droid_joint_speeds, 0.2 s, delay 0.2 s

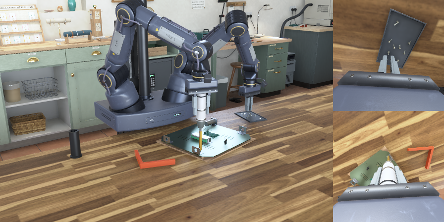R joints -25 41 -3 83 -18 65 50, 503 -48 190, 0 0 -100, -30 -95 0, 35. L joints 0 50 -81 122 67 45 66, 221 472 33, 0 -1 -100, 3 -100 1, 9. Torso joints 482. Base. Camera 1546 -836 614, -81 50 -31, 53 85 -2

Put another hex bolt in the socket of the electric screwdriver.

[0.00, 0.00, 0.00, 0.00, 0.00, 0.00, 0.00, 1.00, 0.01, 0.01, 0.01, -0.01, 0.01, -0.01, 0.00, 0.91, 0.000, 0.000, 0.000, 0.00]
